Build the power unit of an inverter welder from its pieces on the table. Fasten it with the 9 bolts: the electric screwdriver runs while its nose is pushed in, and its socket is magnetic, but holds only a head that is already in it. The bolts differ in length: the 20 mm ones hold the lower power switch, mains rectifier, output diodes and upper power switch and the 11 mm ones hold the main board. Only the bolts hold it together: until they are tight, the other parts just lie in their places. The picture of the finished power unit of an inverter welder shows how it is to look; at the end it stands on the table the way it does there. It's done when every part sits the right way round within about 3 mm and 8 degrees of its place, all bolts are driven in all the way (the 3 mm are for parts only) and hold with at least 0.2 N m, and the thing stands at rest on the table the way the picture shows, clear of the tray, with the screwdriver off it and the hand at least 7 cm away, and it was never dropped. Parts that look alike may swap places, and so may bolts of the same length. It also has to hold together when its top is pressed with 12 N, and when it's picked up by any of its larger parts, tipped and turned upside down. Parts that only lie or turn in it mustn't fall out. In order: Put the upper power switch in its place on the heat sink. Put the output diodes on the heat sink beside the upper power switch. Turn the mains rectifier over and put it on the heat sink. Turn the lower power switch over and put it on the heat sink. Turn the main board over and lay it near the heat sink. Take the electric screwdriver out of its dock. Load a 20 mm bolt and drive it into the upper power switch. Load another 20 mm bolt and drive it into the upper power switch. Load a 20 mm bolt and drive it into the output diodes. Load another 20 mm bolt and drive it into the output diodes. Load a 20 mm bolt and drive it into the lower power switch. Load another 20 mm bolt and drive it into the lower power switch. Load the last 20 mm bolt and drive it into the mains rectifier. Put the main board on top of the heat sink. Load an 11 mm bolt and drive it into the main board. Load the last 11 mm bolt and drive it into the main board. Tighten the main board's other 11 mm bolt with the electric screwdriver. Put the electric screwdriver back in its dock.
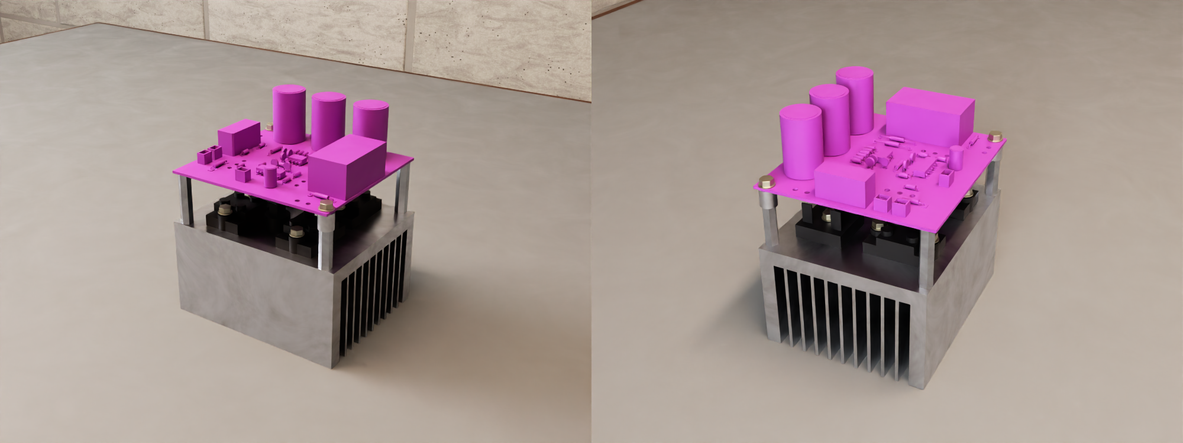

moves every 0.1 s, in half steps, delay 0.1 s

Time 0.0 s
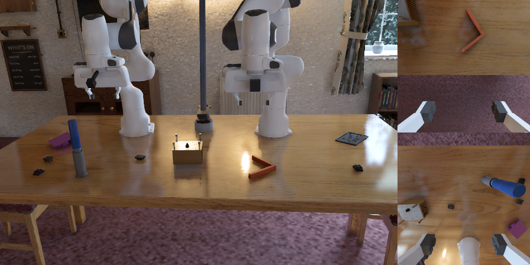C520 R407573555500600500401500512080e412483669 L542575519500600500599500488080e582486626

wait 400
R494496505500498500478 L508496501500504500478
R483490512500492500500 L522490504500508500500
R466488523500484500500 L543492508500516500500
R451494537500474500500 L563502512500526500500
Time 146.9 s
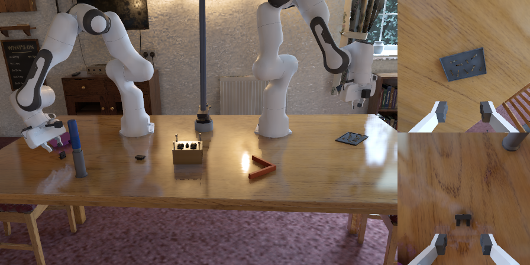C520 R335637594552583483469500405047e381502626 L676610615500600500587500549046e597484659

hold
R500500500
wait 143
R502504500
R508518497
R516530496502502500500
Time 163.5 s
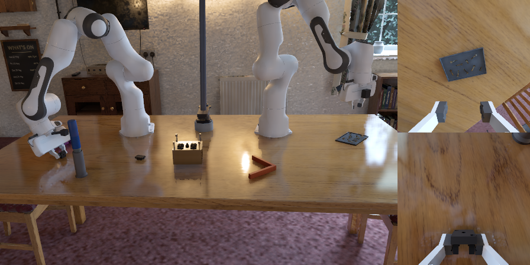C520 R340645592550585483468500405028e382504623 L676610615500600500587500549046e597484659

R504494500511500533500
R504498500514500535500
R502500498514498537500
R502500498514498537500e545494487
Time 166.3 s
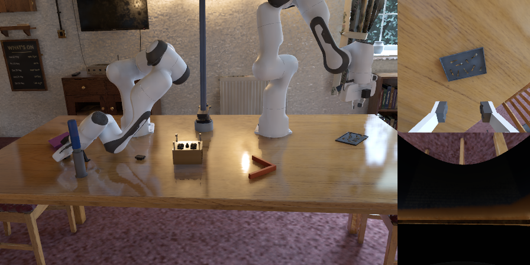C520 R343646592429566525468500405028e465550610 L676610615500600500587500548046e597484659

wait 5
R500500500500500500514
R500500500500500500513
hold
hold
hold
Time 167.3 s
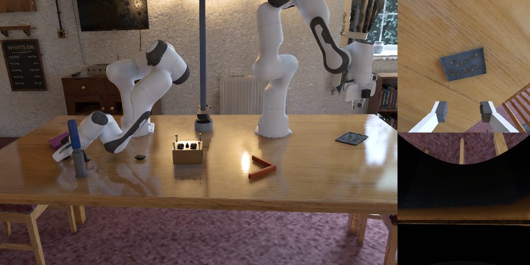C520 R343646592429566525468500405041e465550610 L676610615500600500587500549046e597484659

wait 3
R504494500
R512482497
R516474494492506497500
R514476495477518492500
R508482497463532488500
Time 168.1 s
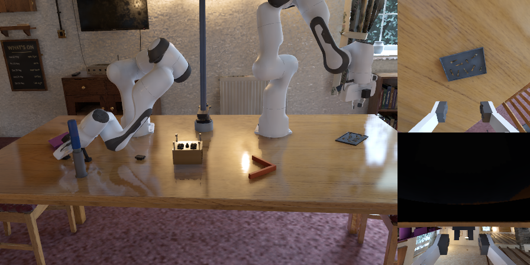C520 R345642591432569523462494408041e466543612 L676610615500600500587500548046e597484659

R504492498456538484500
R500496500456544482500
R500498500460546482500
R500498500462548482500e439442494
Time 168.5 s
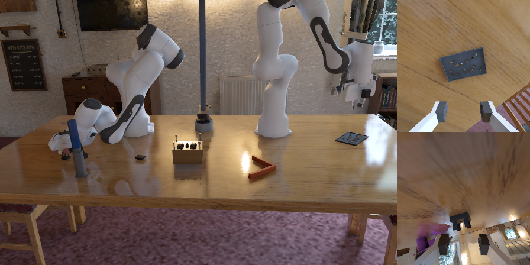C520 R346640591446582518438475426041e453528610 L676610615500600500587500549046e597484659

R500500500464548479500
R498500500466550477500e442452500
R498500500470552477500
R500500500474554476500
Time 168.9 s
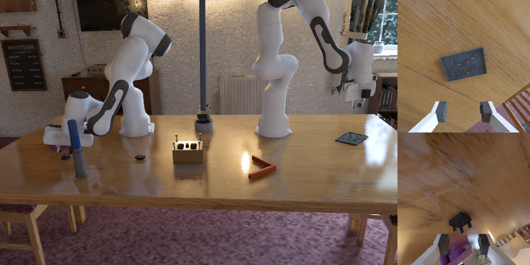C520 R346640591465593512412471461041e441517610 L676610615500600500587500549046e597484659

R500500500475554474500
R498498498478552476506
R498498500482552476500
R500500500486546477500
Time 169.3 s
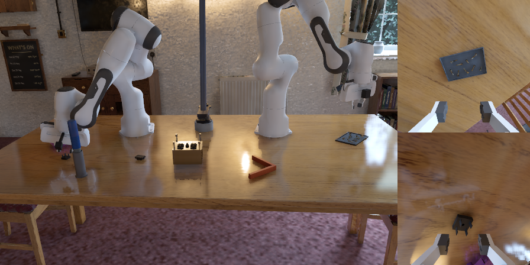C520 R345640591485599505401485503041e431511611 L676610615500600500587500549046e597484659

R498500502490538481500e476490500
R500498500494528484500
R500498500497518490500
R500500500497510494500
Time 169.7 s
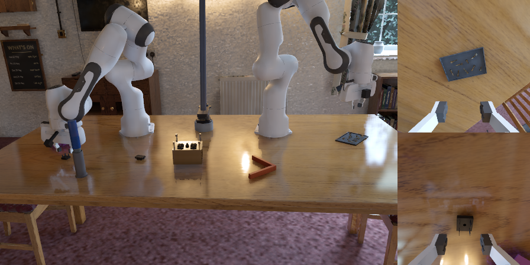C520 R346640591499600500404499530047e427510611 L676610615500600500587500549046e597484659

hold
hold
hold
hold
hold
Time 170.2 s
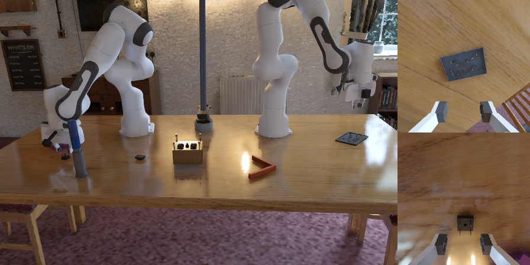C520 R346640591500600500405500532047e426509611 L676610615500600500587500549046e597484659

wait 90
Re492494503
Re463476516
Re436462526
Re429460533
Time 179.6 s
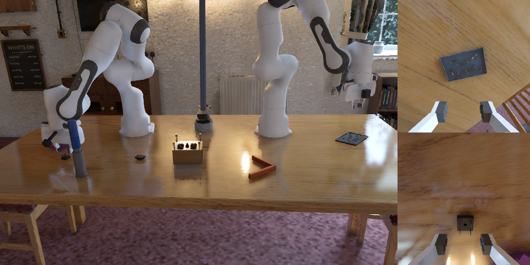C520 R345640591500600500405500532047e420505614 L676610615500600500587500549046e597484659

Re433466533
Re437472532
Re443476532
Re449480531
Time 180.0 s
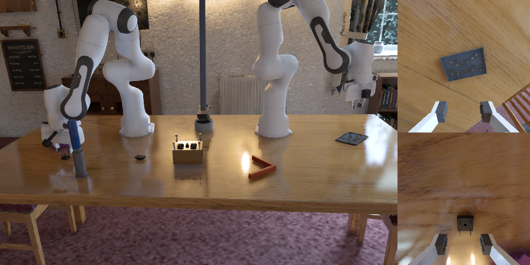C520 R346640591500600500405500532047e407499620 L676610615500600500587500548046e597484659

Re453484531
Re455486529
Re459490528
Re463490528
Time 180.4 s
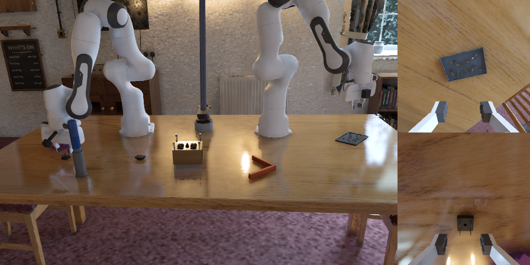C520 R345640591500600500405500532047e397496626 L676610615500600500587500548046e597484659

Re472494521
hold
hold
hold
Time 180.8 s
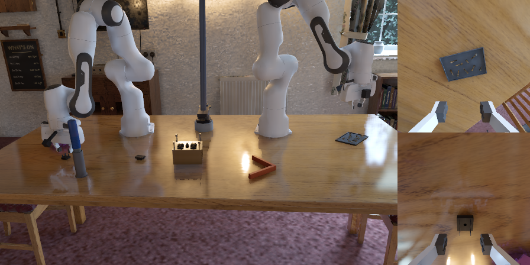C520 R345640591500600500405500532047e394496629 L676610615500600500587500549046e597484659

hold
hold
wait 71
R500504500
R498518500
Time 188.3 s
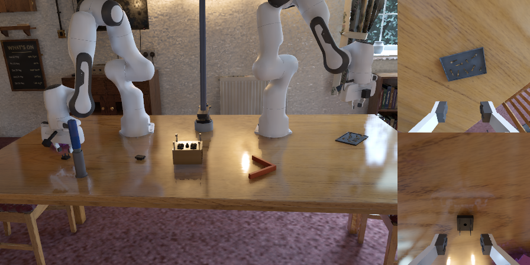C520 R345641591500600500405500532047e394496629 L676610615500600500587500549046e597484659

R496532502
R496534502
R498526500
R500516500
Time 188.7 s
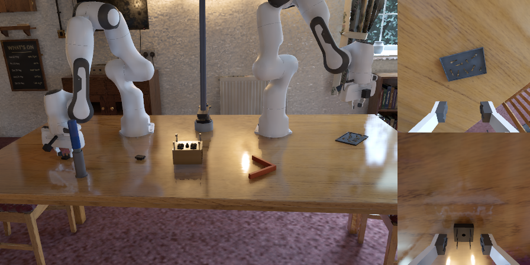C520 R345647591500600500405500532047e390500624 L676610615500600500587500548046e597484659

R500510502
hold
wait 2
R500500500500500500460
R500500500500500500460
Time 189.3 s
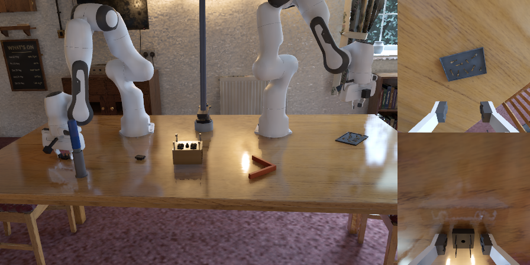C520 R345648591500600500405500532047e389501623 L676610615500600500587500549046e597484659

R500500500500500500460
R500500500500500500463
hold
hold
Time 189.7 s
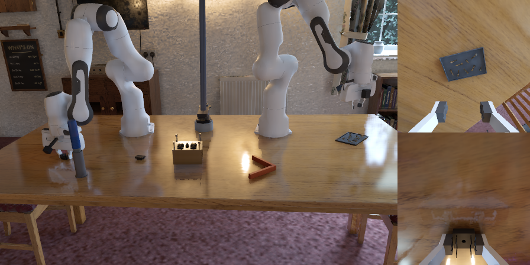C520 R345648591500600500405500532028e389501623 L676610615500600500587500549046e597484659

R502494500
R502480500
R504458498
R511432493500498500500
R525416487500496500500
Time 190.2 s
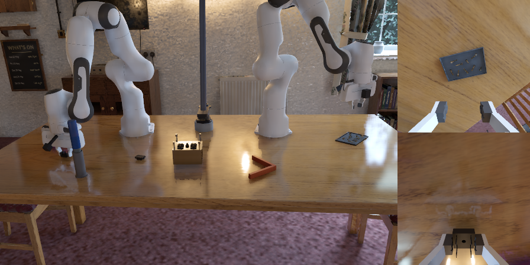C520 R345642591500600499405500532028e394495630 L676610615500600500587500549046e597484659

R540412482502496500500
R556422476502494500500
R571436469500494500500
R585452465500494498500
